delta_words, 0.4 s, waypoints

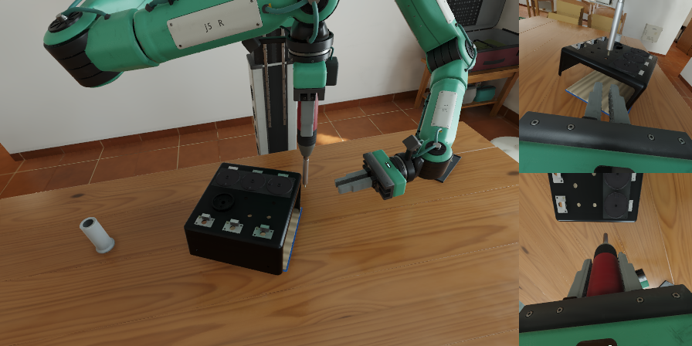R 63 289 447, 0 100 0, 10 0 100, 36. L 152 474 462, -97 16 -16, -17 -3 99, 11. Camera 624, -5 67 74, 100 8 0

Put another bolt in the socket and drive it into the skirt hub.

R left 114 up 2 away 6 tipaway 0 close 36 L right 131 down 35 away 74 tipaway 15 ccw 4 tipright 24
